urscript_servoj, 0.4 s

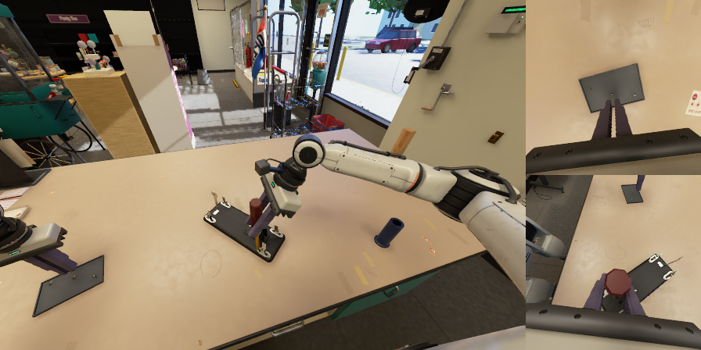R joints 69 44 -71 107 93 -72 -32, 434 -63 151, -1 50 -87, 100 1 -1, 30. L joints 47 57 -45 74 -114 87 -159, 505 474 41, 6 1 -100, -22 97 0, 8. Torso joints 353. Base. Head -14 40. Camera 152 -21 572, 75 -19 -64, -25 -97 0
servoj([1.2041, 0.7636, -1.2457, 1.8759, 1.6152, -1.2624, -0.5543]) # right
rq_move(194) # right
servoj([0.8180, 0.9984, -0.7832, 1.2926, -1.9834, 1.5235, -2.7792]) # left
rq_move(239) # left
set_torso([0.353])
set_base([0.000, 0.000, 0.0000])
set_head([-0.2501, 0.6922])

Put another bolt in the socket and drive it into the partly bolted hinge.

servoj([1.2004, 0.7640, -1.2483, 1.8761, 1.6077, -1.2574, -0.5557]) # right
rq_move(255) # right
servoj([0.8192, 0.9972, -0.7837, 1.2906, -1.9840, 1.5241, -2.7799]) # left
rq_move(237) # left
set_base([0.000, 0.000, 0.0004])
